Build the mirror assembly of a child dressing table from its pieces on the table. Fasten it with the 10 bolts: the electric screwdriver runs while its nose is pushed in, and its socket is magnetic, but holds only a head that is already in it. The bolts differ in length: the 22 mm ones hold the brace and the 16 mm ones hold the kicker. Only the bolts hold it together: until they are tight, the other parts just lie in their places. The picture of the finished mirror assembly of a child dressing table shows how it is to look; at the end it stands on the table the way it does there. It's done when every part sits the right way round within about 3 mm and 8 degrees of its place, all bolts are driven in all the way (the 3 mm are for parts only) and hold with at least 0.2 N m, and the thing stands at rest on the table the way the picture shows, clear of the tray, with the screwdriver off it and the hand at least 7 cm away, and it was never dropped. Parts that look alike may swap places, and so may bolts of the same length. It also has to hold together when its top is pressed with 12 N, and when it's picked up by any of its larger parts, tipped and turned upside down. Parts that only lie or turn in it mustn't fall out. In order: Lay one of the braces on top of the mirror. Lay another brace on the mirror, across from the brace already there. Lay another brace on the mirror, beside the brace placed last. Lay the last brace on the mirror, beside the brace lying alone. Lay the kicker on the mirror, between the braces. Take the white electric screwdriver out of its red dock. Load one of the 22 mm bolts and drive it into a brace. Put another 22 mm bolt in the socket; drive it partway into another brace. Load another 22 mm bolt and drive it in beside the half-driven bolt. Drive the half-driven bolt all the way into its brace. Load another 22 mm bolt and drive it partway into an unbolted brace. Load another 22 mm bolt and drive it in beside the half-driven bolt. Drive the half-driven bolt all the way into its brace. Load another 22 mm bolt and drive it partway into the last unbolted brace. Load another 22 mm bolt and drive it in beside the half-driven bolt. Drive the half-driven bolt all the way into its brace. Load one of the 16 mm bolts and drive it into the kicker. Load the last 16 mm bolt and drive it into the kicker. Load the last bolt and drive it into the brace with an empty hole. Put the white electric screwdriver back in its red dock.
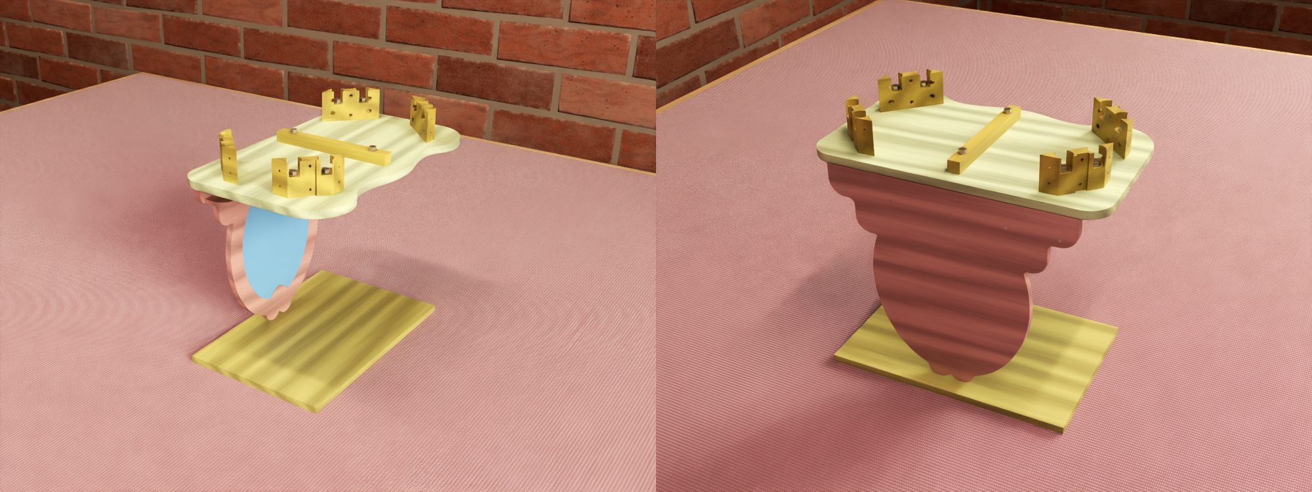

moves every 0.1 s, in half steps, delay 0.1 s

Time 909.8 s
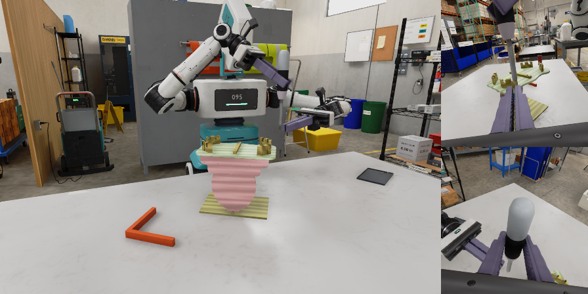C516 R548512470574555462453502412032e445526494 L550548475421516441440501580004e639545581

R435490448 L441492438518500476500
R429492441 L435492431519500474500
R426496437 L435490427519498472500
R426498437 L436490427521498471500
R429498441 L437490429521498471500
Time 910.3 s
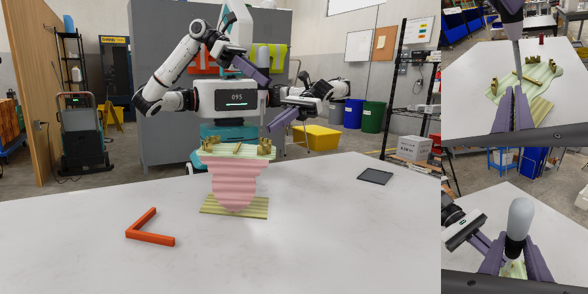C516 R530510454575555462454502411032e434529495 L533545457427543447441501581004e626523558

R431500442 L440492433519498472500
R436506443 L445498440515498475500
R444514452 L454510452513498481500
R464524471 L470530471508500488500
R483530487 L485542487505500493500
